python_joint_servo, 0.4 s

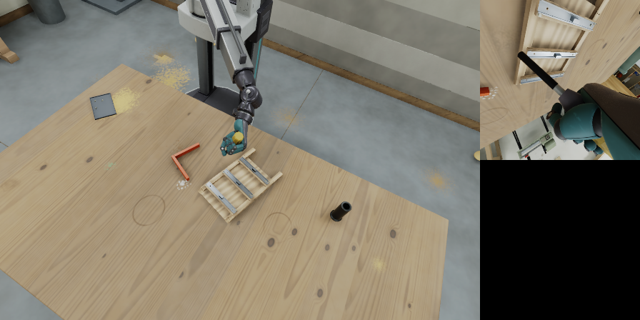R joints -49 79 167 -63 -41 -38, 676 473 182, 90 -43 -12, 30 77 -56, 0, tips 36 66 101, 19 31 73, 5 29 74, -8 26 68, -20 28 67. Torso joints 660. Base. Camera 1118 742 943, -50 -21 -84, -49 87 7
arm.servo_j([-0.851, 1.387, 0.167, -1.101, -0.724, -0.667])
arm.gripper.move(0.000)
arm.move_thumb(0.036, 0.066, 0.101)
arm.move_index(0.019, 0.031, 0.073)
arm.move_middle(0.005, 0.029, 0.074)
arm.move_ring(-0.008, 0.026, 0.068)
arm.move_little(-0.020, 0.028, 0.067)
torso.move(0.660)
base.move(0.000, 0.000, 0.000)

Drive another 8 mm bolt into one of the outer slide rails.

arm.servo_j([-0.801, 1.370, 0.131, -1.224, -0.901, -0.477])
arm.move_thumb(0.034, 0.068, 0.100)
arm.move_index(0.020, 0.030, 0.066)
arm.move_ring(-0.008, 0.026, 0.062)
arm.move_little(-0.018, 0.029, 0.052)
